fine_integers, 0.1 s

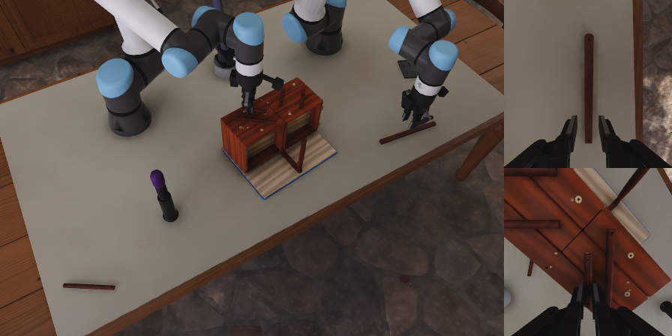R 362 -102 201, 0 0 -100, 78 -63 0, 10. L 590 381 84, -1 0 -100, 99 -12 -1, 31. Camera 1093 -509 1119, -48 27 -83, 49 87 0
36232,-10154,20059,-28317,-13575,25,1028,58966,38104,8447,-23502,-20804,93,3111

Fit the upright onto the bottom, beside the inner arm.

36232,-10153,20065,-28317,-13574,24,565,58978,38032,8171,-23503,-20705,68,3111
